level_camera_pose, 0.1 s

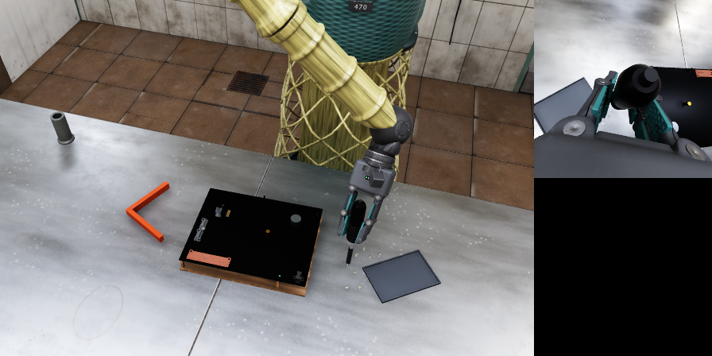R 182 865 664, -30 76 -57, -87 2 49, 29. Base. Camera 1762, 0 73 69, 100 0 0
R545716416470576443413502549029 B500500500

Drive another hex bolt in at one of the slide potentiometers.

R546716416470576443413502549000
